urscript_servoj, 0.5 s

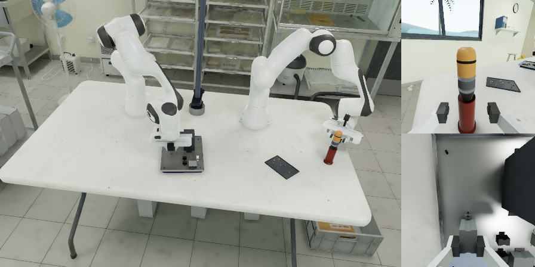R joints -4 30 37 129 -20 40 38, 458 -68 65, -21 -3 -98, -17 99 1, 20. L joints -95 41 10 120 65 95 21, 300 764 120, 88 -47 5, -47 -88 0, 54. Camera 1648 196 1075, -80 -8 -60, -13 99 4
servoj([-0.0729, 0.5175, 0.6485, 2.2588, -0.3470, 0.6918, 0.6685]) # right
rq_move(191) # right
servoj([-1.6556, 0.7082, 0.1747, 2.0864, 1.1349, 1.6660, 0.3697]) # left
rq_move(84) # left

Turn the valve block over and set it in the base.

servoj([-0.0397, 0.5563, 0.6102, 2.2454, -0.3820, 0.6684, 0.6917]) # right
rq_move(255) # right
